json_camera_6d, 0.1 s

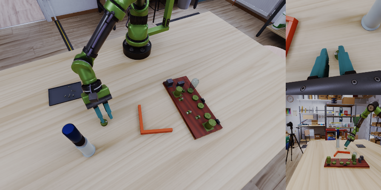R -147 88 583, 23 86 45, -85 41 -34, 24. Camera 588, 7 -56 -83
{"arm": {"position": [-0.147, 0.088, 0.583], "rotation": [0.476, 0.305, -0.825, -0.848, 0.408, -0.338], "gripper": 0.024}}

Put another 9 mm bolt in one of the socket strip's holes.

{"arm": {"position": [-0.149, 0.090, 0.586], "rotation": [0.583, 0.504, -0.638, -0.805, 0.462, -0.371], "gripper": 0.024}}
